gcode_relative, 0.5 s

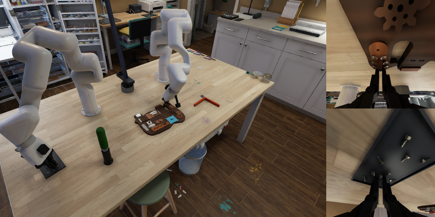R 350 -666 32, 28 24 -93, -64 77 0, 8. L 341 104 46, -47 5 -88, -11 -99 -1, 6. Camera 1099 -630 826, -57 53 -63, 66 75 2

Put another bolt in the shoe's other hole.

T1 G91 G1 X0.0 Y0.0 Z0.0 A0.0 B0.0 C0.0 S0.0
T2 G91 G1 X0.0 Y0.0 Z0.0 A0.0 B0.0 C0.0 S0.0
